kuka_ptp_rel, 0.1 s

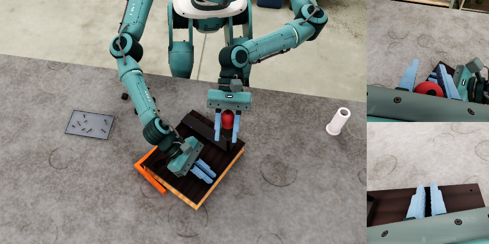R joints 67 23 -65 45 -68 43 -60, 710 -114 825, 50 69 -53, 82 -58 1, 11. L joints 88 0 -80 64 -141 65 50, 675 -77 989, 80 -17 -58, -28 -95 -11, 33. Torso joints 297. Base. Camera 1154 -240 1830, -54 6 -84, 10 100 0

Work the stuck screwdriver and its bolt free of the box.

R: GRIP(11.0)
L: GRIP(10.3)
